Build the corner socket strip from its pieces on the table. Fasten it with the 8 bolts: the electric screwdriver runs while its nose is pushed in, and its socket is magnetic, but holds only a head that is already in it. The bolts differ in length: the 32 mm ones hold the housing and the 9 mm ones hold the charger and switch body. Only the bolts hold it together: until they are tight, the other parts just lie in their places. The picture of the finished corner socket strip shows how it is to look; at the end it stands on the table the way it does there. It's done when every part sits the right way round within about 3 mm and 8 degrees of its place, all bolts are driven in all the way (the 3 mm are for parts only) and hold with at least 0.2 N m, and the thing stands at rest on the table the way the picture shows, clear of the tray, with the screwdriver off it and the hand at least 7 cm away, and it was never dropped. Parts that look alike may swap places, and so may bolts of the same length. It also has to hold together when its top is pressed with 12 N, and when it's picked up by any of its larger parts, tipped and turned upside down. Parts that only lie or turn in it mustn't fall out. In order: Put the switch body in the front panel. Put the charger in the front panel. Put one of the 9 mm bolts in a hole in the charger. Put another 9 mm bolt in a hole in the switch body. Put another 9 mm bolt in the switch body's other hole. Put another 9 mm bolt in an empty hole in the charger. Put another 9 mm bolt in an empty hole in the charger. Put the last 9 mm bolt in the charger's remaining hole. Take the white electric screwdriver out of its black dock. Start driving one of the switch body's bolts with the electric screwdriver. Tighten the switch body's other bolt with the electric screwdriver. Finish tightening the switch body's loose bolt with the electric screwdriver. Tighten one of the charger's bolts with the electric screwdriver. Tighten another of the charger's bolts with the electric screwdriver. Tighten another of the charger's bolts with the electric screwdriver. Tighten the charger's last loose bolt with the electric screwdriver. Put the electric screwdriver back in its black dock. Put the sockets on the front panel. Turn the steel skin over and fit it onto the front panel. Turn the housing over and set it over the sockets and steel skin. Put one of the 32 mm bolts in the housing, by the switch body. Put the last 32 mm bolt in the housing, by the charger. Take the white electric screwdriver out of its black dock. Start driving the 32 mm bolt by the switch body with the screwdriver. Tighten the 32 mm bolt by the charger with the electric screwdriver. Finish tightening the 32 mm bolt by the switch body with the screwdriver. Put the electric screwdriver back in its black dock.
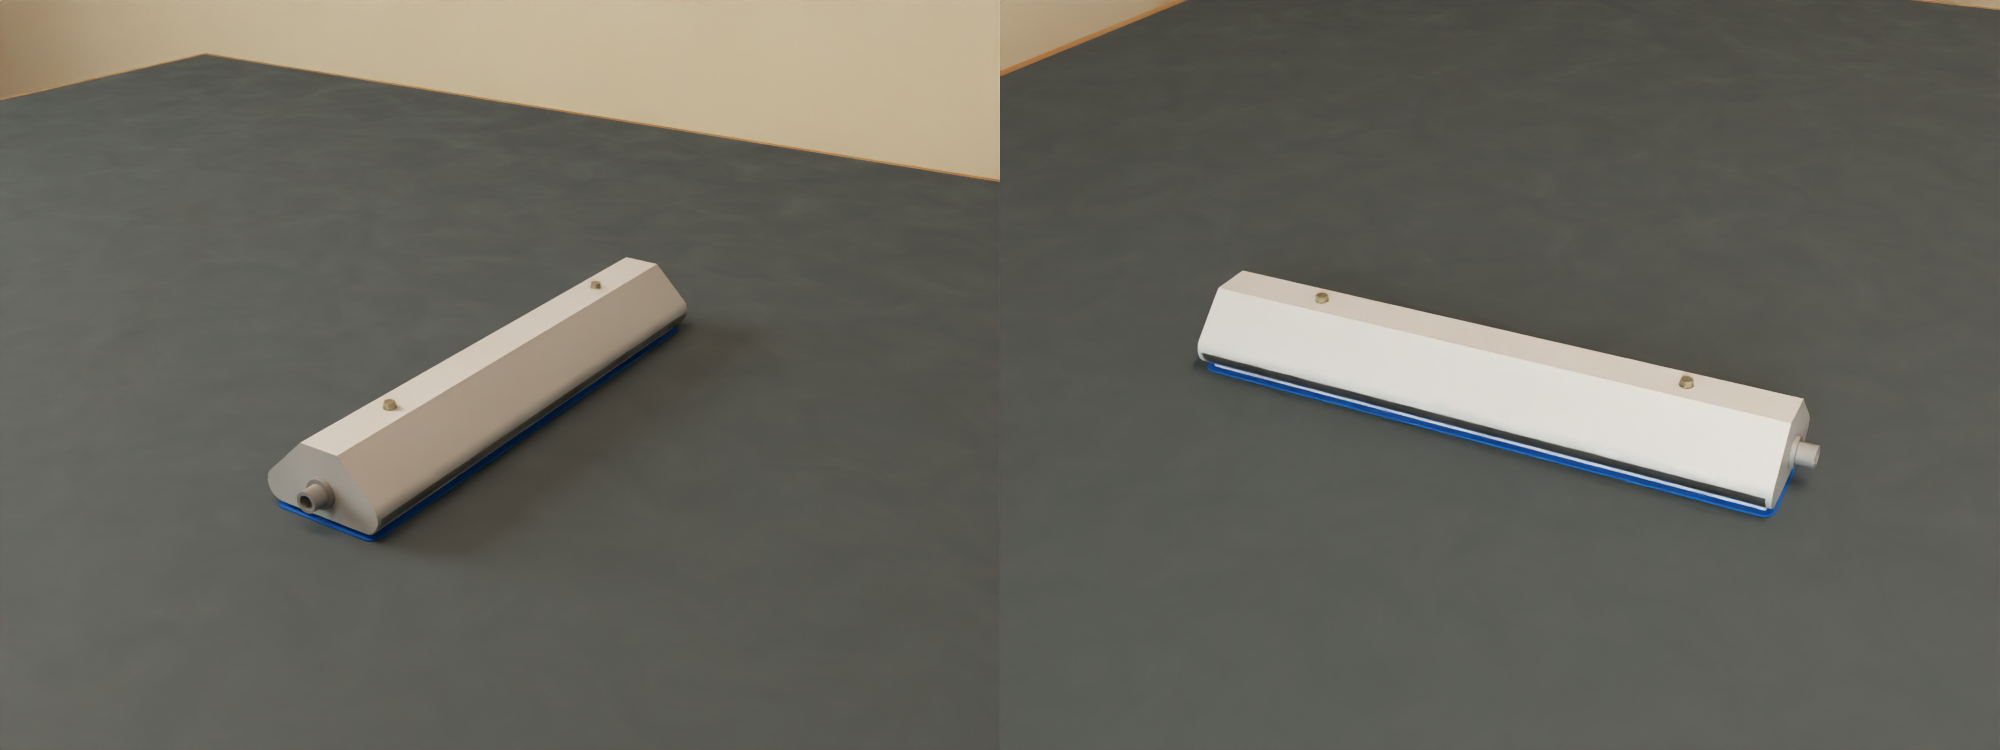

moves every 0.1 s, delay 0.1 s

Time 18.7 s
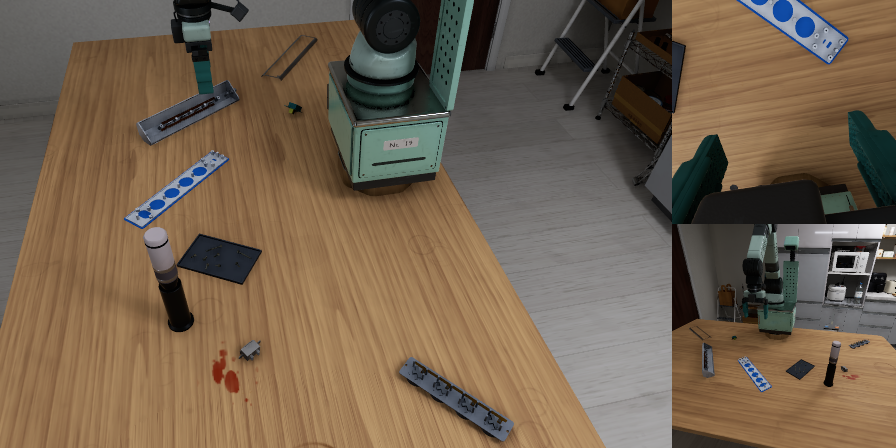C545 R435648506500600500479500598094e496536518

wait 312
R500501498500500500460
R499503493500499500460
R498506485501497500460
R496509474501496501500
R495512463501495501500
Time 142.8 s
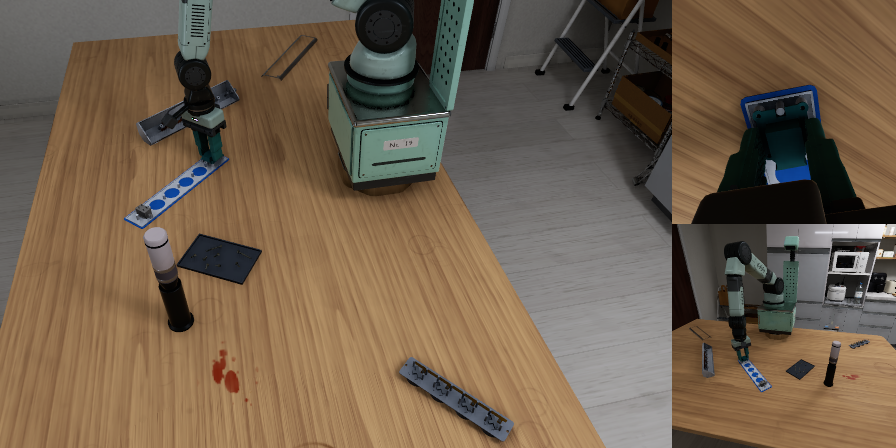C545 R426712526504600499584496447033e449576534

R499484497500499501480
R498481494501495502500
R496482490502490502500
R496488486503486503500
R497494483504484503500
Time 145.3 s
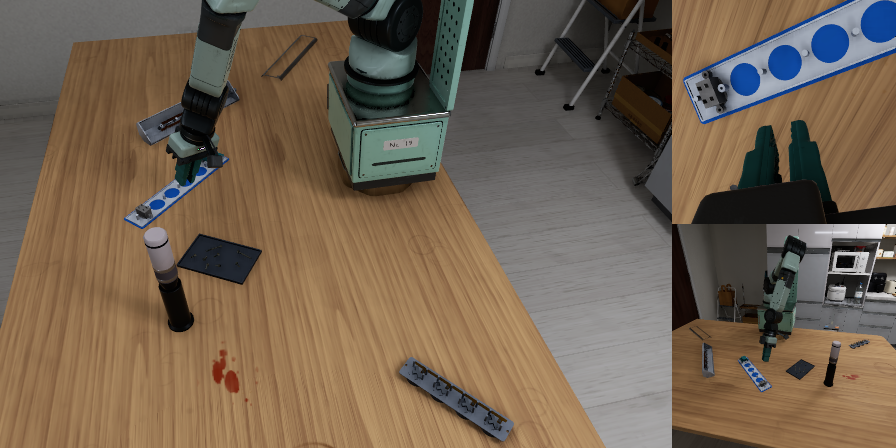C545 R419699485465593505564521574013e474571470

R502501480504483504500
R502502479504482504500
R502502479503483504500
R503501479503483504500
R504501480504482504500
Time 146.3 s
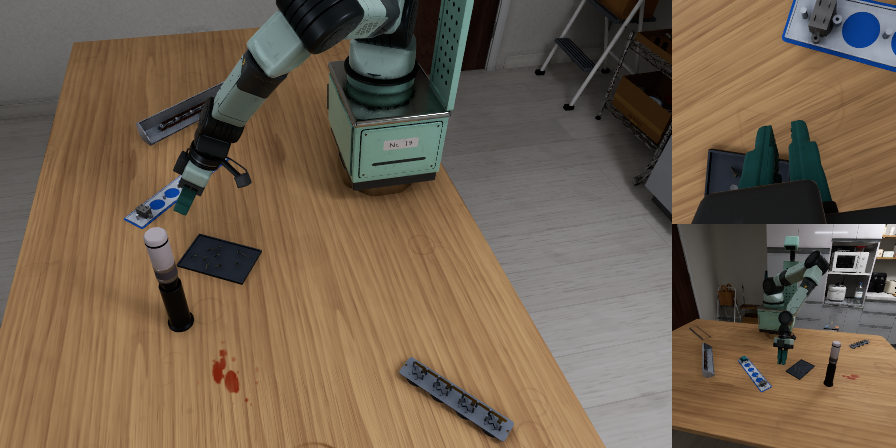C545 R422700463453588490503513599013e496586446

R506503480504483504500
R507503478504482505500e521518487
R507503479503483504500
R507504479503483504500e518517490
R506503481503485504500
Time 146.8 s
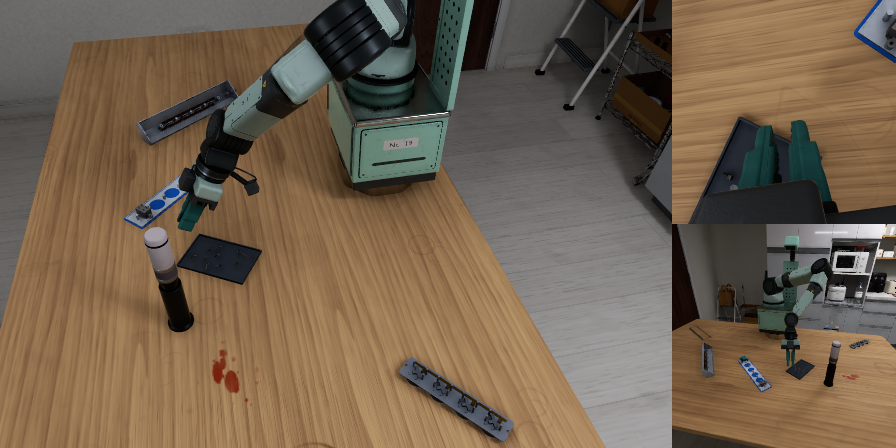C545 R425702452452585480470506595013e506594440

R505502485502488503500
R504501489502491502500
R503502492501493501500
hold
R500500499
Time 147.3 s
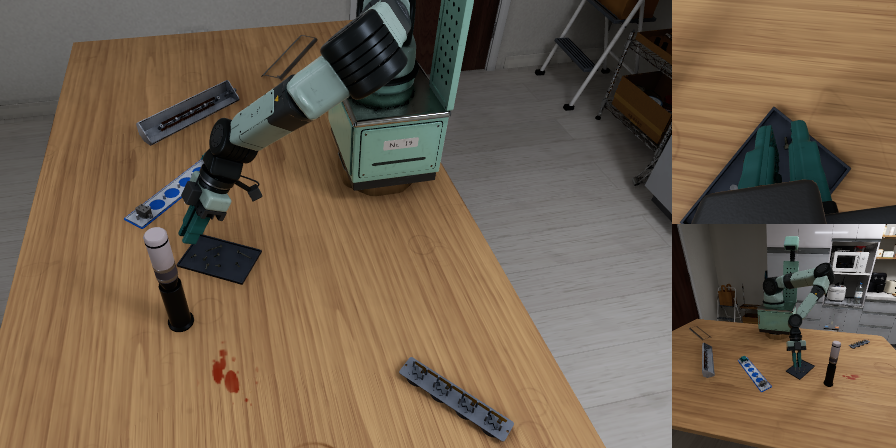C545 R428703444453584473451500587013e511599437

R500499500500500500500
R500500500
hold
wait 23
R500503500499500502500e507512496
R500507500497500505500
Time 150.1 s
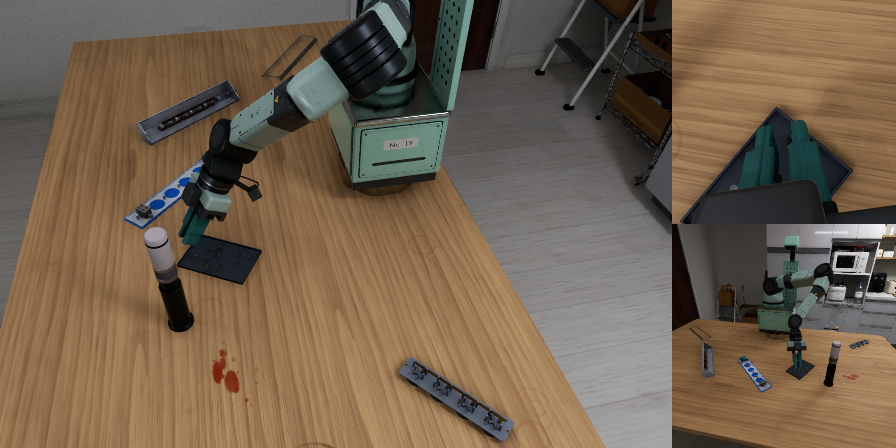C545 R428703444453584473450500586013e511599437

R501510501496501507500
R500511501495501508500
R500512500495500509500
R500512499495500508500
R500511499497500506500
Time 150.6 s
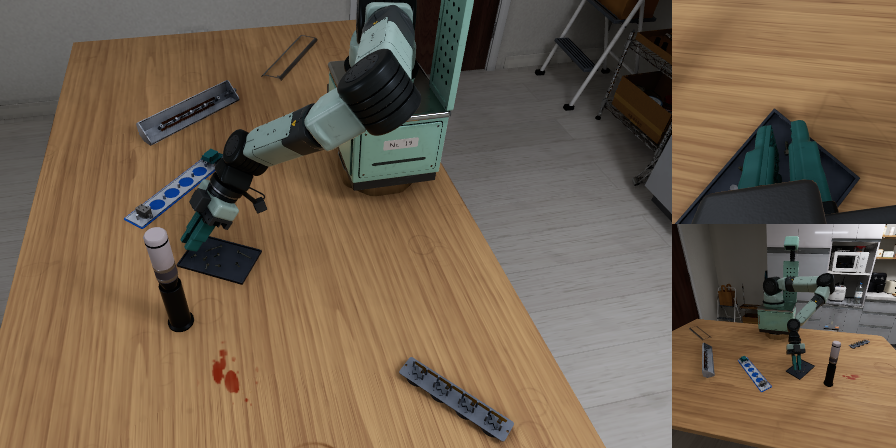C545 R428708444443575467450500587013e519614434

R500509500498500503500
R500506500499500501500
hold
hold
hold
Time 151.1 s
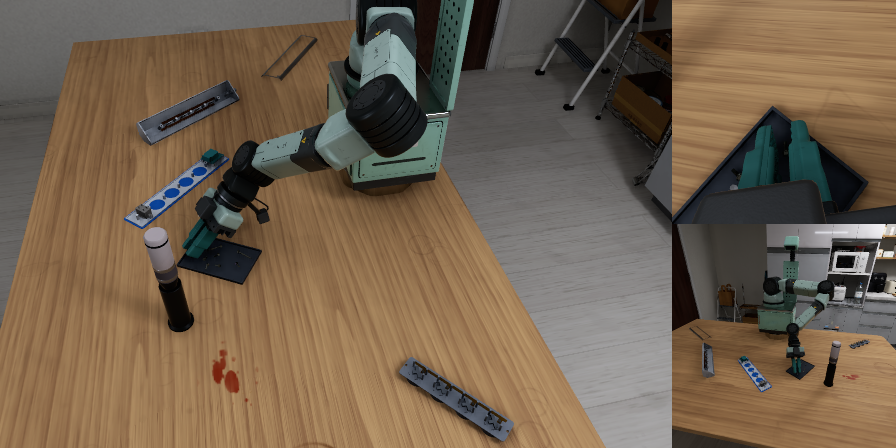C545 R427712444439571465451500587013e521622433

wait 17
R500503499
R500506498499501500500
R499505499e502507500
hold
hold
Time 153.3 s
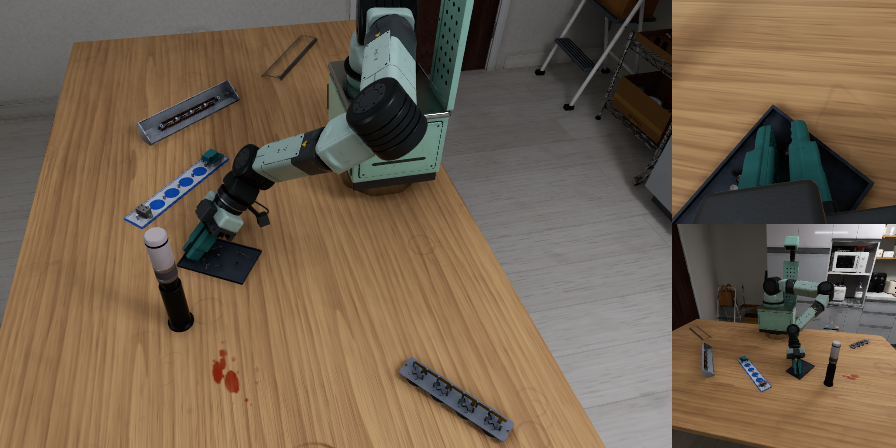C545 R427714443438571465451501587012e522624433

hold
R500500500500500500487
hold
hold
hold
hold
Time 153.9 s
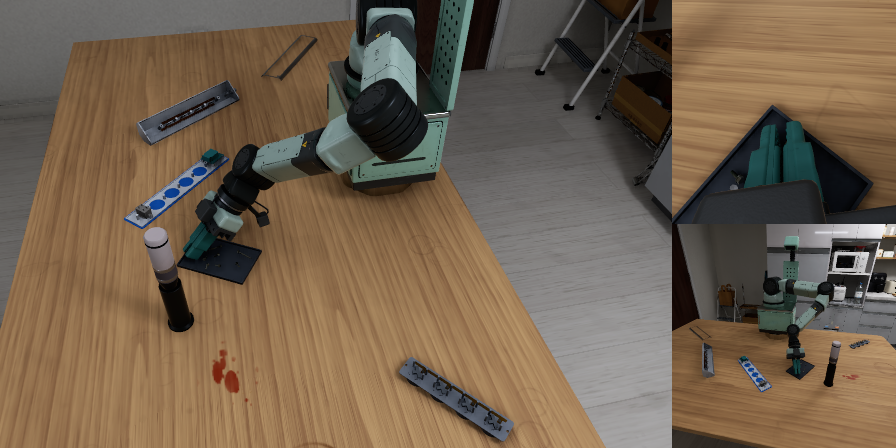C545 R427714443438571465451501587006e522624433

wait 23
R500498500
R500491500
R498485504500502500500
R494485516502507499500
R489489529503511498500e488484501
R483493540504515498500
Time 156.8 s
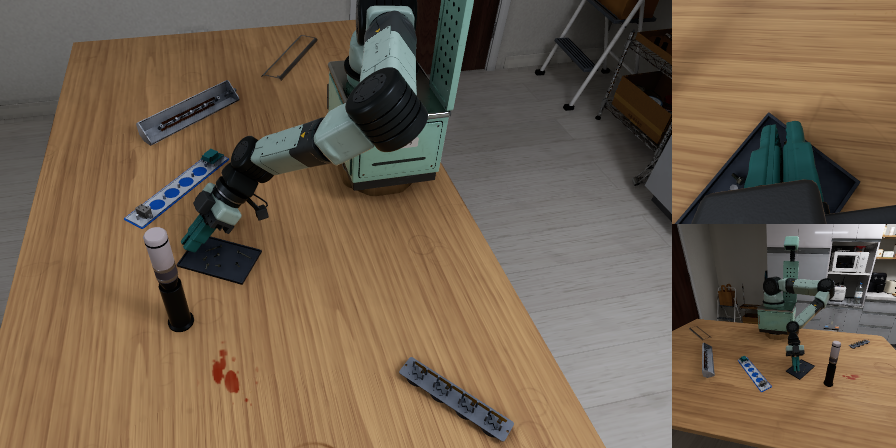C545 R426709446437571468455500589006e521618433

R480496546505517498500e475488504
R481497548505518497500e473488505
R482496551505519497500
R484495550504518497500
R487495547504517496500e469482511
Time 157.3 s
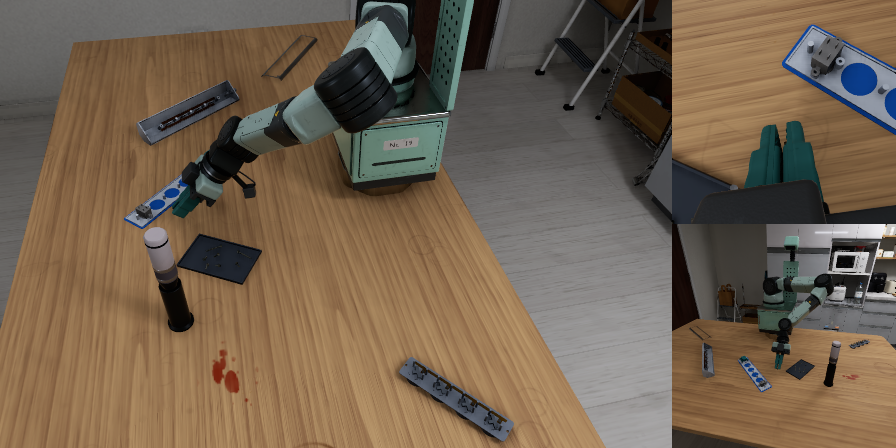C545 R417706471435576494485494599006e507611436

R491494545504518495500
R494495544503518494500
R498496542502517493500
R501497540502517493500
R505499538501517492500
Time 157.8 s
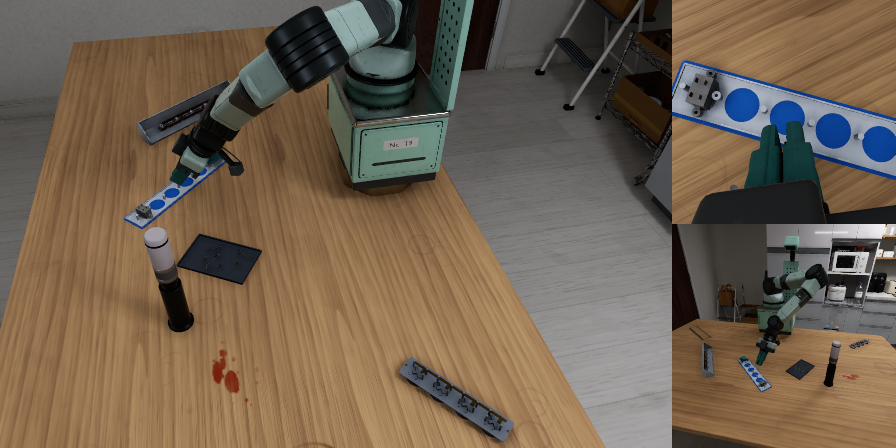C545 R413704495445581519516488598006e489599445

R507500535501517491500
R509500535500517491500
R511500533500516491500
R512499533499516490500
R512499529497516490500
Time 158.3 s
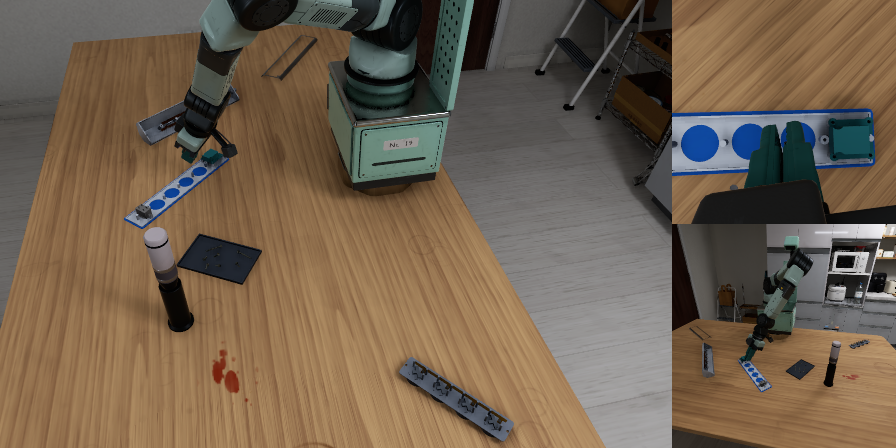C545 R417703514466588534543483589006e470583465

R510499523495515490500
R510499518494515490500e473479575
R510499514493514490500
R511500513492514490500
R511501511490513490500
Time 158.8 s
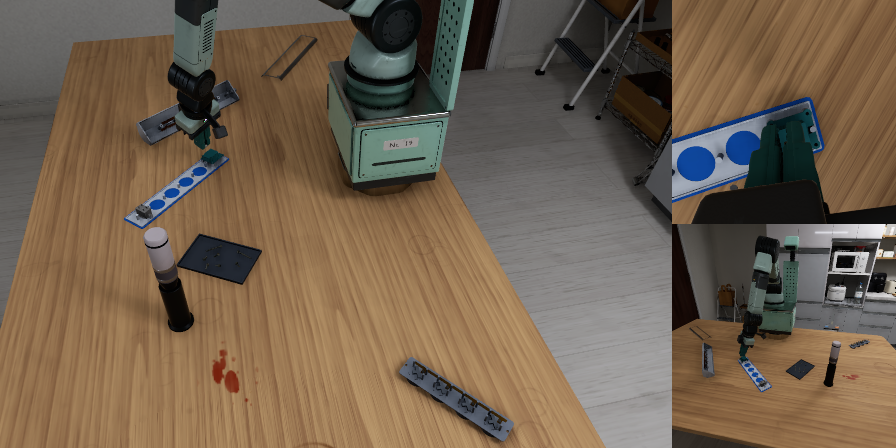C545 R423703526492595532562480575006e455571501

R510501510489513490500
R509501509489513491500
R507501508488512492500
R505502506487511493500
R503503506486512493500
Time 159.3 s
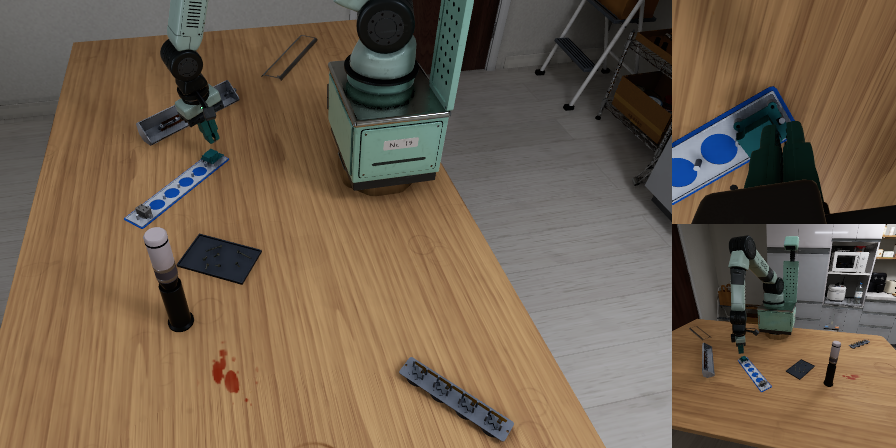C545 R428703531513598512576482563006e452571531

R501503505486511495500
R499503504485510496500
R497503503484510497500
R496503502484510497500
R495503501484509498500
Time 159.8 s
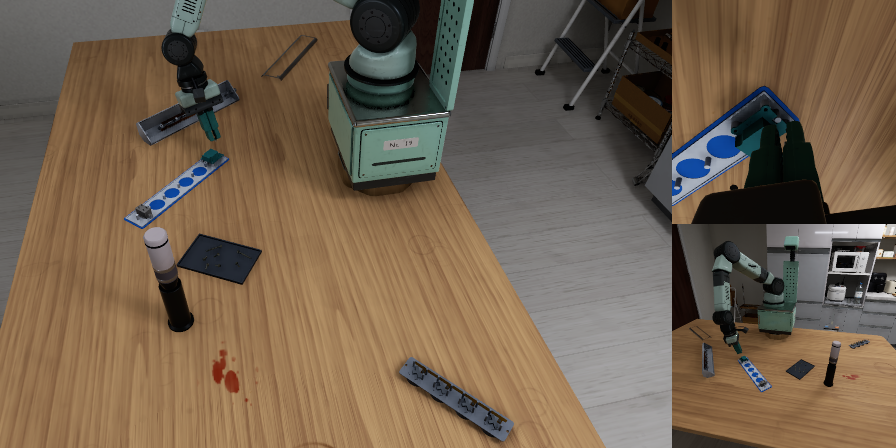C545 R428704533522596482586490551006e454578557

R494504501484509499500
R494506502486508499500
R495509502489506499500
R497513501493504499500
R499515500
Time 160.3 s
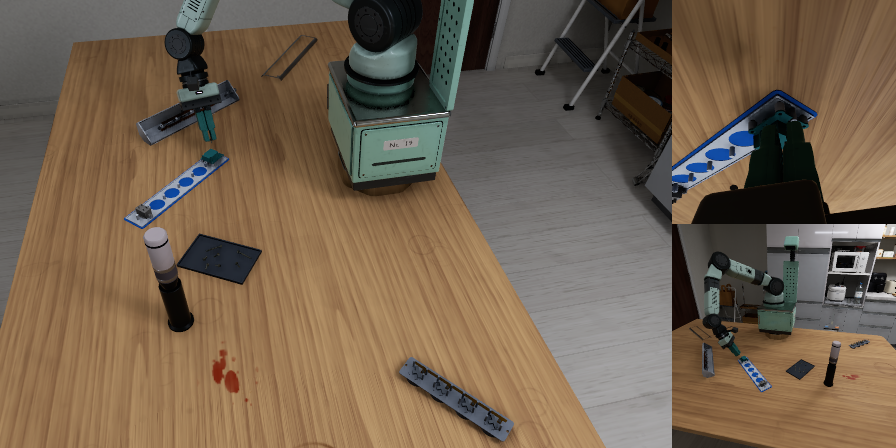C545 R425707534520587455592499539006e459590576

R500510500
hold
hold
hold
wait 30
R500502500500499500500
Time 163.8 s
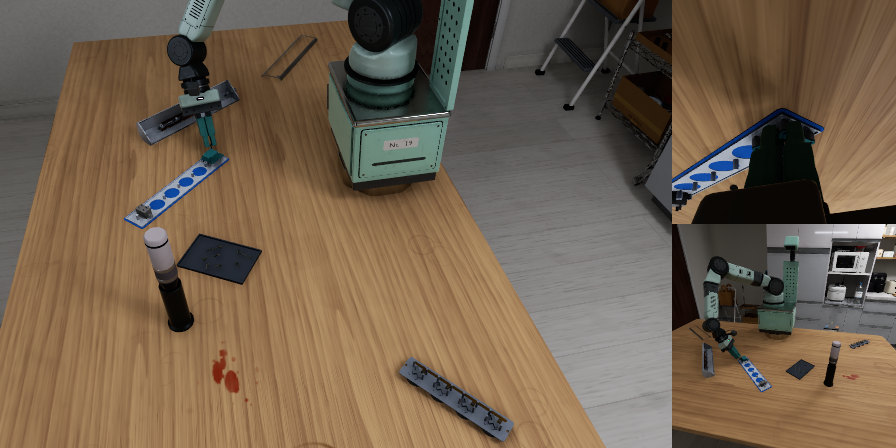C545 R425711534519586452593500537006e458594578

R500504500501498500500
R500504500501498500500e495500493
hold
hold
hold
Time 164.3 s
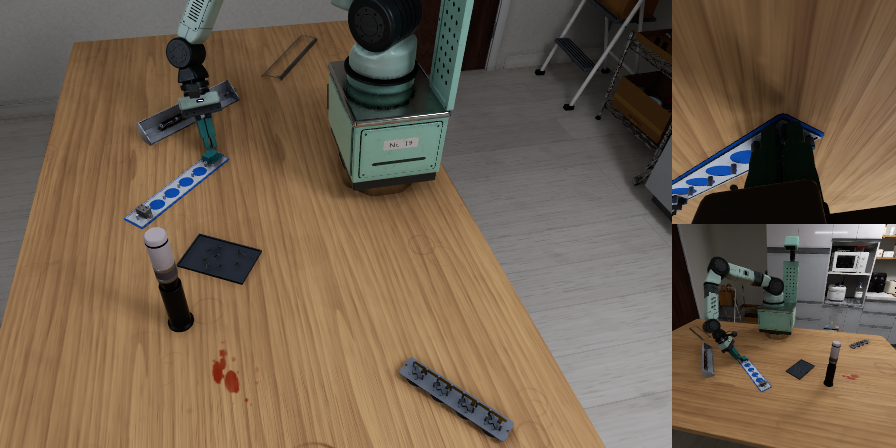C545 R425713534520586453592500539006e457595576

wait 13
R500501500
R500503500
R500504500
R500503500
hold
hold
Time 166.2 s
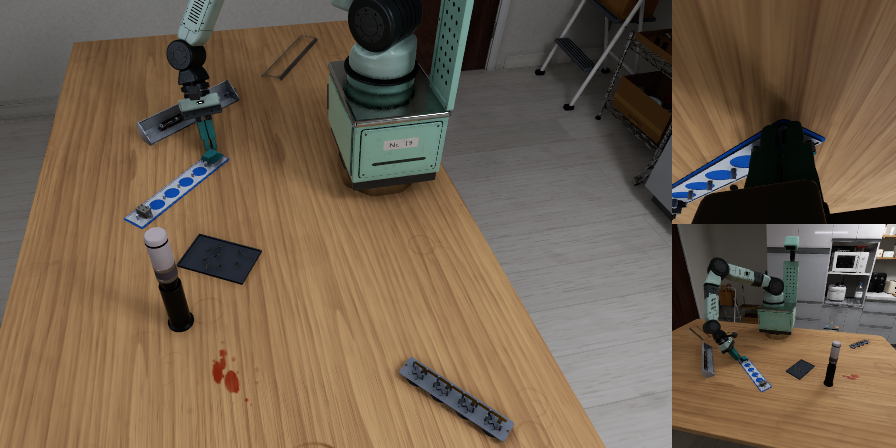C545 R425714534520586453592500539006e456596576

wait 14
R500501500
hold
hold
R500500500500500500514
R500500500500500500505
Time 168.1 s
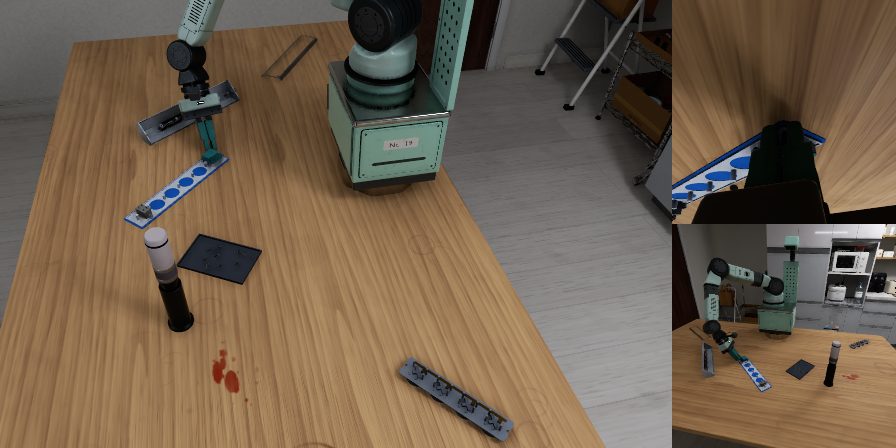C545 R425714534520586453592500539006e456596576

hold
hold
hold
hold
hold
